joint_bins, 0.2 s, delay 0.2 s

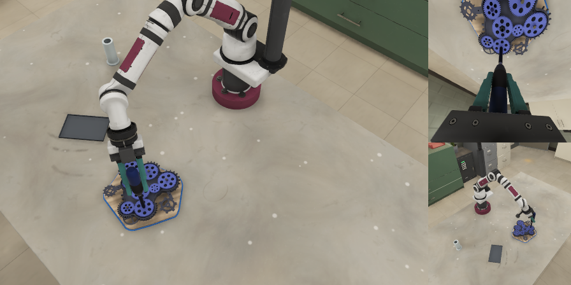R joints -3 41 82 19 53 -90, 529 122 158, 25 40 -88, -85 53 0, 30. Camera 731 574 1024, -42 -39 -82, -68 73 0

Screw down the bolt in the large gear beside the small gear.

128 128 129 128 128 127 62
